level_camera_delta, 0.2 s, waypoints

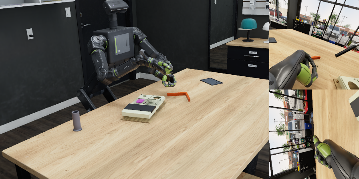R 214 451 1765, 96 -27 -8, 11 64 -76, 0, tips 55 100 78, 22 32 65, 5 28 63, -11 27 62, -28 38 71. L 200 665 1958, 1 57 -82, -99 12 7, 0, tips 18 -39 107, 19 -51 108, 6 -44 67, -10 -41 60, -21 -41 54. Base. Camera 731, -2 32 95, 100 6 0

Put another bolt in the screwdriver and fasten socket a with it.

R505525522500499500500t500500500i500503496m500505495r500503495l500501499 L502501502499488490500t501497499i500503499m500500500r500500500l500500500 B500500500
